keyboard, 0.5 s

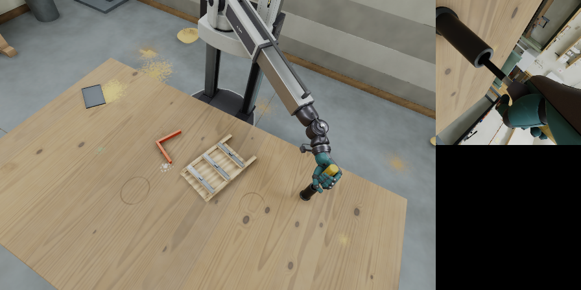R 417 758 309, -53 13 -84, 84 23 -50, 0, tips 36 64 102, 19 32 73, 6 29 74, -9 26 68, -20 28 67. Base. Camera 943, 6 84 54, 100 -7 0

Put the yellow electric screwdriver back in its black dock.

> f10 middle -1 0 0
